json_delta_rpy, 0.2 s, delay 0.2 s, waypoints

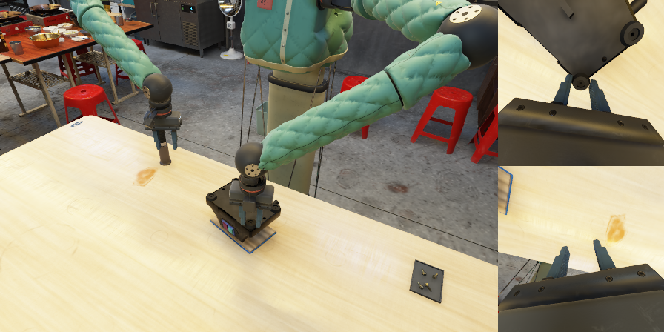R 614 -164 182, 0 0 -100, 50 -87 0, 46. L 730 238 135, 0 0 -100, -34 94 0, 33. Camera 1282 542 797, -70 -40 -60, -50 86 2

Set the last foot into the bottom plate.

{"right": {"position": {"x": -0.1, "y": 0.4, "z": 0.0}, "grip": 0.42}, "left": {"position": {"x": -5.0, "y": -2.5, "z": -17.2}, "grip": 0.25}}
